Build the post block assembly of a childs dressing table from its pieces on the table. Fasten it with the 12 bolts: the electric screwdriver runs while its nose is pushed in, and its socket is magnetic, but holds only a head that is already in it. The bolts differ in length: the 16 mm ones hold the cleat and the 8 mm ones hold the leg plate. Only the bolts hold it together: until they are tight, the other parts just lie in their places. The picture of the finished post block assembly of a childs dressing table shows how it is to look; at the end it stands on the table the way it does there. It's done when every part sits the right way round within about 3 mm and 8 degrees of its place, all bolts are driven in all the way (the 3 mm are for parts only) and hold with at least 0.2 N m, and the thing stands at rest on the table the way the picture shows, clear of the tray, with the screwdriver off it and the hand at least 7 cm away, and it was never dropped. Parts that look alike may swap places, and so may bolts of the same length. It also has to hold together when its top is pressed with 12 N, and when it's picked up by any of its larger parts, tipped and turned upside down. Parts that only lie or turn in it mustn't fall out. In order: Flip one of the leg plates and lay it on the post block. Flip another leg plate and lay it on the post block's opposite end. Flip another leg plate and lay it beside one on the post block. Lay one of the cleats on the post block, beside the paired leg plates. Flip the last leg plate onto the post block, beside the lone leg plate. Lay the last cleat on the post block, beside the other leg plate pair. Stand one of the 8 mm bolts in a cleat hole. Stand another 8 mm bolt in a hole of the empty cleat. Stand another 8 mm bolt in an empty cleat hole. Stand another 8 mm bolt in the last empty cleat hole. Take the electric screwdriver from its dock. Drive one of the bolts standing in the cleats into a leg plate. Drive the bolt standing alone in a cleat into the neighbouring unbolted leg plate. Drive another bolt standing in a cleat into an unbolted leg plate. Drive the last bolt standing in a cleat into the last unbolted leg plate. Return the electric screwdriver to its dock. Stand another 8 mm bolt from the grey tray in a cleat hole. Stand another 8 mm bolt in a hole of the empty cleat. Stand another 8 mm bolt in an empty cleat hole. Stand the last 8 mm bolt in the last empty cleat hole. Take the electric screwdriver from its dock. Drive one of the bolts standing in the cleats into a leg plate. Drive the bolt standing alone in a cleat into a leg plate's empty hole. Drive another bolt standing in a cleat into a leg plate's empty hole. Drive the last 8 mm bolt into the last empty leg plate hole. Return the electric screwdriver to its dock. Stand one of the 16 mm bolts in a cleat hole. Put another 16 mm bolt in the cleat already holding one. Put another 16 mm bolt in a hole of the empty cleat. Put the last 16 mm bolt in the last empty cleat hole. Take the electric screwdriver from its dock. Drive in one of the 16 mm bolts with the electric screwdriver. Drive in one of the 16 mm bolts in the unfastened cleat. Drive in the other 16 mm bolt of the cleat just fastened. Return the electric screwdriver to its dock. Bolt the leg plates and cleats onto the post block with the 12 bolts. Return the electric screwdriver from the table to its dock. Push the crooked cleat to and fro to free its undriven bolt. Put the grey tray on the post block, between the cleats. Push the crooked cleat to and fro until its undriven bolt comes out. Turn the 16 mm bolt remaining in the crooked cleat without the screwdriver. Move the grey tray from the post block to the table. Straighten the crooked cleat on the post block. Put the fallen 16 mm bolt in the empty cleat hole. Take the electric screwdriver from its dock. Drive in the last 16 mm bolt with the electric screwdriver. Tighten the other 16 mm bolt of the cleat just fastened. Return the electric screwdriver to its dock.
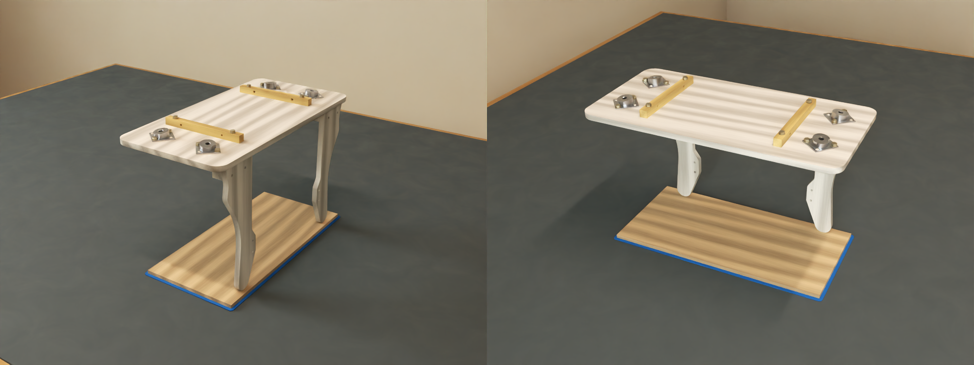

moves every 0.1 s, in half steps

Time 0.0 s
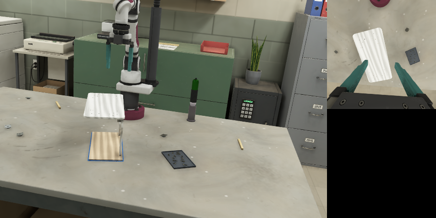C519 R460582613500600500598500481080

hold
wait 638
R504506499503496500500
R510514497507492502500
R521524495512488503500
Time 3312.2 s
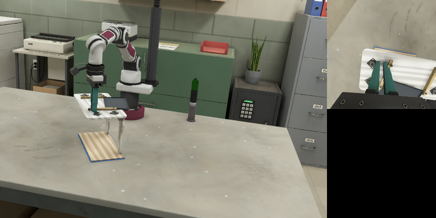C519 R442617577499600501452499588008

R500490500
R500482500
R500480500
R500482500500508500500
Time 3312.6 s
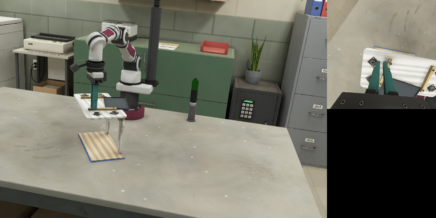C519 R442614577499600501452499588008

R500488500500540500500
R500496500500572500500
R500500500500588500500
R500500500500592500500
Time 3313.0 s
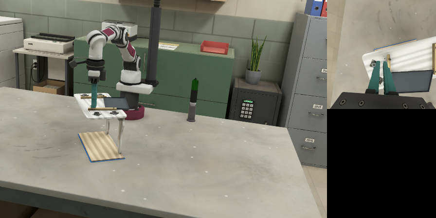C519 R442613577499600501502499600008

R500500500500590500500
R500500500500590500500
R500500500500590500500
R500500500500592500500
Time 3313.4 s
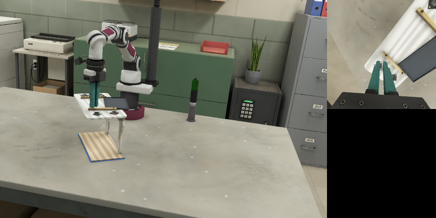C519 R442613577499600500563500578008

R500500500502592499500
R502500506502582499500
R503502525500550500500
R507500547
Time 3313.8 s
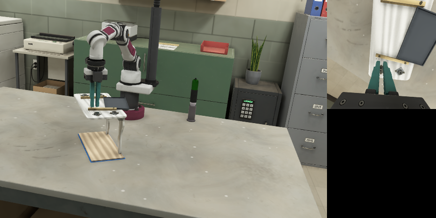C519 R442613581500600500591500540008

R508498558
R511496554500500500540
R507496532502500499540
R502498513503498500540
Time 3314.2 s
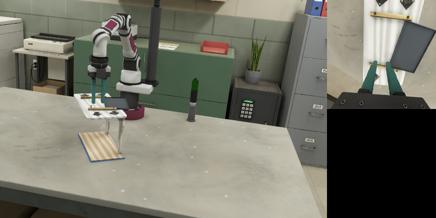C519 R444612589500600500592500540032

R500500503503498500540
R500500500500498500540
R500500500500500500500
hold
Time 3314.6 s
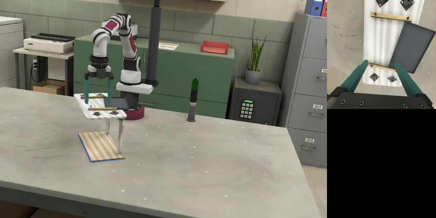C519 R444612590500600500591500541080

hold
R500502500
R500510500
R500518500
R500518500
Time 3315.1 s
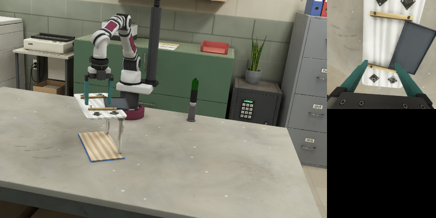C519 R444614590500600501591500541080

R501514502
R501510502
R500506500
hold
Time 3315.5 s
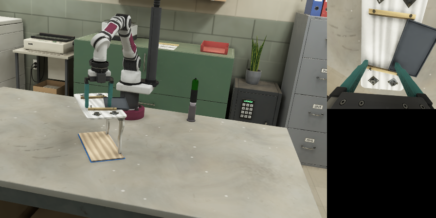C519 R444617590500600501591500541080

hold
R500500500
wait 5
R500496500
R500490500
R500484500
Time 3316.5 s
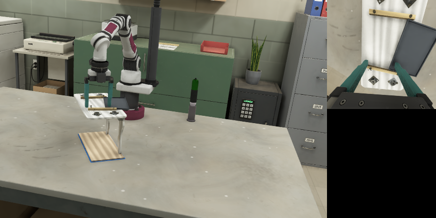C519 R444616590500600500591500541080

R500482500
R499484498
hold
hold
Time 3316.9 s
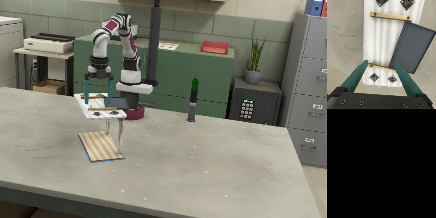C519 R444613590500600500591500541080

hold
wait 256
R500504500
R500512500
R500516500
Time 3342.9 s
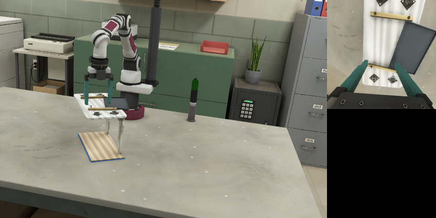C519 R444614590500600500591500541080

R503516500
R502512499
R500510500
hold
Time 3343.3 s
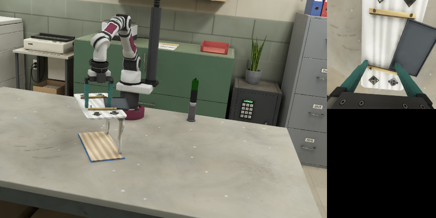C519 R444617590500600501591500541080

hold
hold
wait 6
R496500498
R492500496
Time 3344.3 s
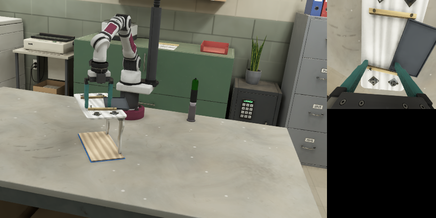C519 R443617589500600500591500541080

R494500495
R497500492
R501500492
R503500490
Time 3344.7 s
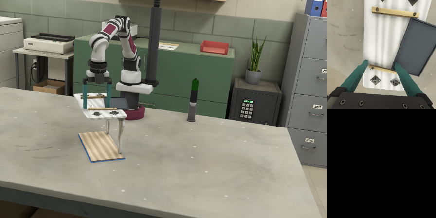C519 R443617588500600501591500541080

R502500493
R502500496
hold
hold
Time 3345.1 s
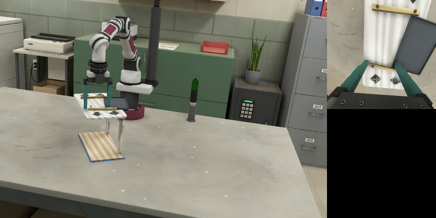C519 R443617587500600501591500541080

R500500500500500500480
hold
hold
hold
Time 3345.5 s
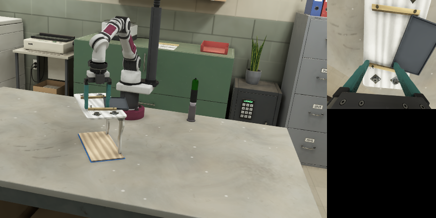C519 R443617587500600501591500541073

hold
hold
hold
hold
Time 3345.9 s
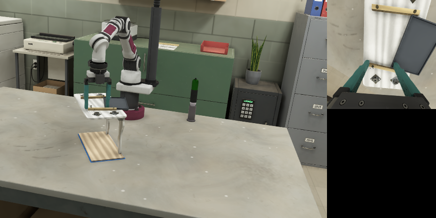C519 R443617587500600501591500540072

hold
hold
hold
hold
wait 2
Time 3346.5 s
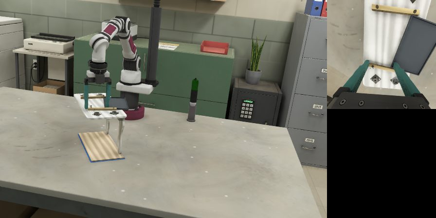C519 R443617587500600501591500540072

hold
hold
hold
hold
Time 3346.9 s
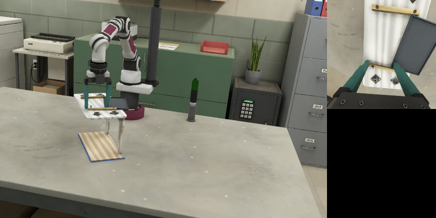C519 R443617587500600501592500540072

hold
hold
hold
hold
hold
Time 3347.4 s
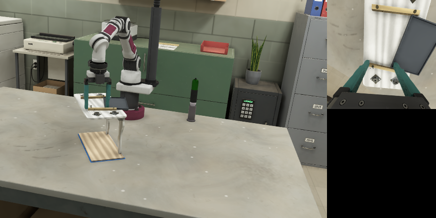C519 R443617587500600501592500540072

hold
hold
hold
hold
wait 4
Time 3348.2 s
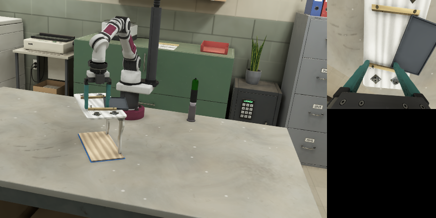C519 R443617587500600501592500540072

hold
hold
hold
hold
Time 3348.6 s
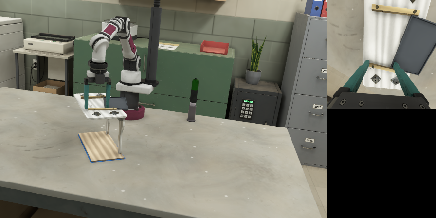C519 R443617587500600501592500540072

hold
hold
hold
hold
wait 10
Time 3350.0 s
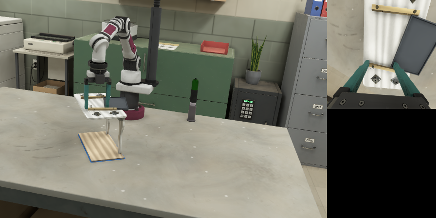C519 R443617587500600501592500540072

hold
hold
hold
hold
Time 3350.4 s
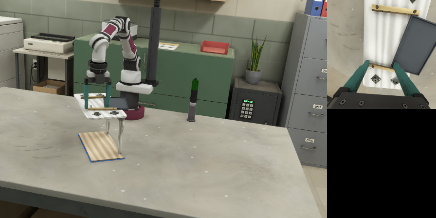C519 R443617587500600501592500540072

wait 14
R502500499500498500514
hold
hold
hold
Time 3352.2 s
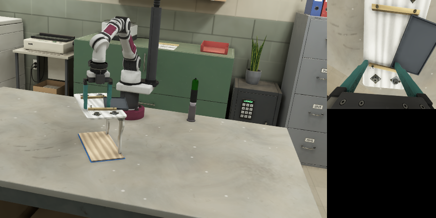C519 R443617587500600501591500541080

hold
R498492501
R498484501
R500480500
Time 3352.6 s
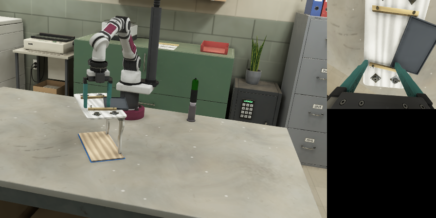C519 R443615587500600501591500541080

R502482499500496500500
R500486500500460500500
R500494500500420500500
R500500500500398500500
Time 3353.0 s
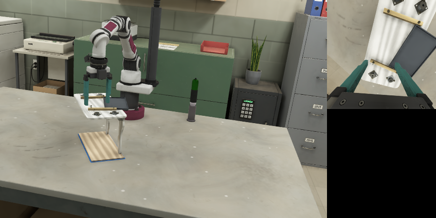C519 R443613587499600501576500565080

R500502500500392500500
R501500502500390500500
R500500500500392500500
R500498500500392500500
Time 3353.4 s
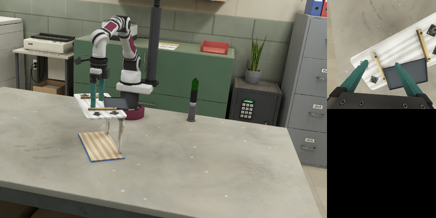C519 R443613587499600501508499600080

R500498497500396500500
R500498480500430500500
R497500460500472500500
R495500446
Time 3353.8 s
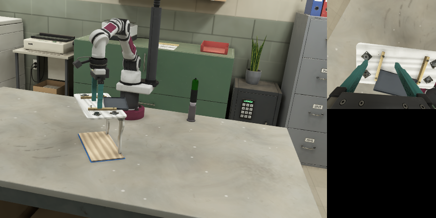C519 R443612583499600501458499591080

R495500446
R497502465
R498502484
R499508496
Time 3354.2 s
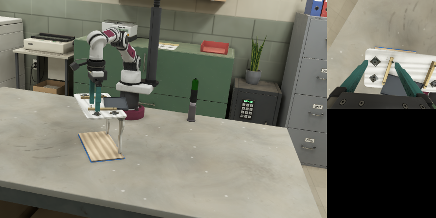C519 R443612575499600501459499591080

R499516498
R500520497
R502518499
R501514502
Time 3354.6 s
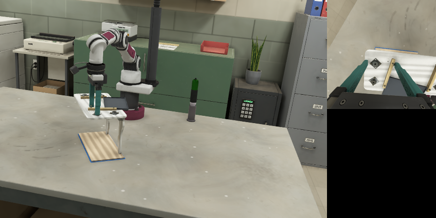C519 R443616575499600501459499591080

R500510500
R500506500
hold
R500500500
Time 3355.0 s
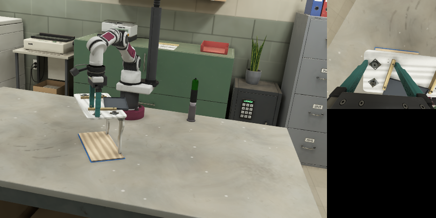C519 R443618575499600501459499591080

hold
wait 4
R500500500500500500492
hold
hold
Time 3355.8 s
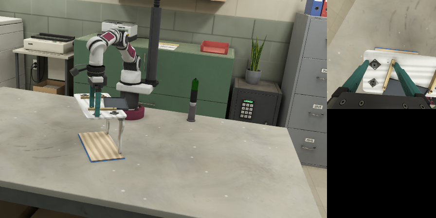C519 R443618576499600501459499591075

hold
R502500499500498500480
hold
R500500500
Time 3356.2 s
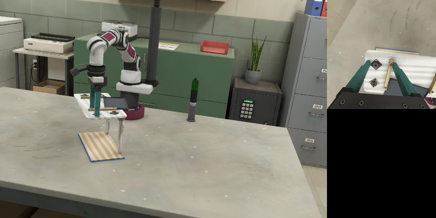C519 R443618575499600500459499591066

R501500502
R502500499
hold
R503500498
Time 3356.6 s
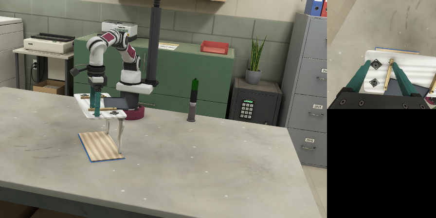C519 R443618575499600501459499591065

hold
hold
hold
hold
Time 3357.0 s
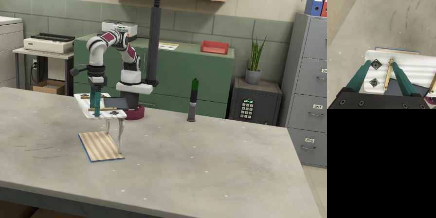C519 R443618575499600501459499591065

hold
hold
R502500496500498500500
hold
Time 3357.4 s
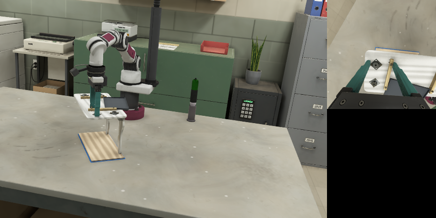C519 R443618575499600501459499591065

hold
hold
hold
hold
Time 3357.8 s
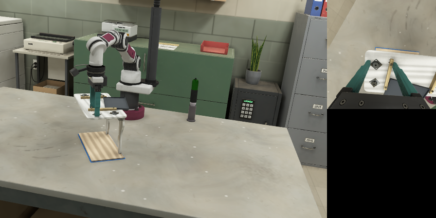C519 R443618575500600501459499591065

R502500496498498501514
R502500496498498501511
hold
hold
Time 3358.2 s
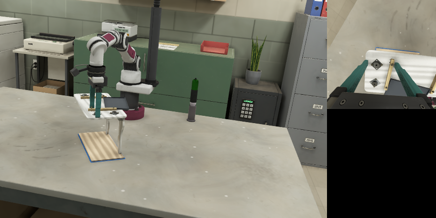C519 R443618574499600501459499591079

R500498500
R500490500
R500480500
R500476500
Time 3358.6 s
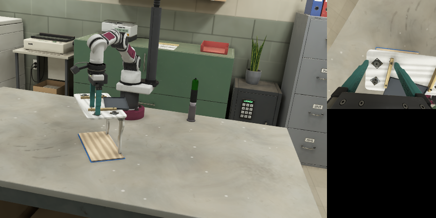C519 R443615574499600501459499591076

R500476503
R497484510502494499500
R492494513500486500500
R494500512500488500500
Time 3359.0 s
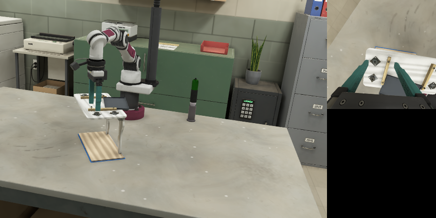C519 R442612576499600500453499588076

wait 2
R500500500500500500460
R500500500500500500460
R500498500500500500460
hold
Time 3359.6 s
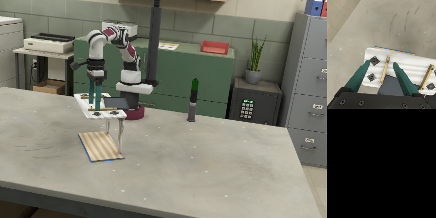C519 R442612576499600501452499588062

R500500500500500500460
R500502500500500500460
R500500500500500500464
hold
